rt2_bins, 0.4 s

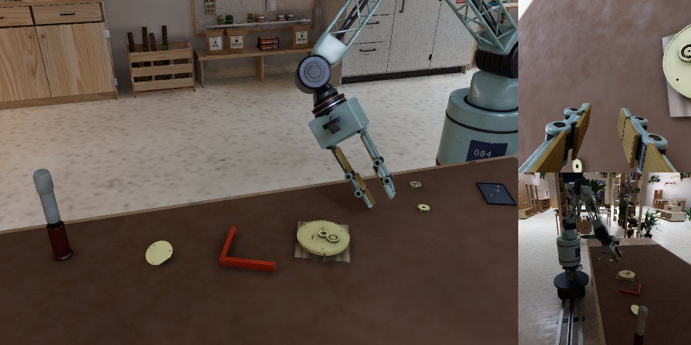R 783 -388 105, 27 57 -77, -4 -80 -60, 44. Base. Camera 1828 -429 736, -84 -21 -49, -24 97 0

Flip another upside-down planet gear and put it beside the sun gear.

0 105 150 127 177 168 57 192 128 128 128
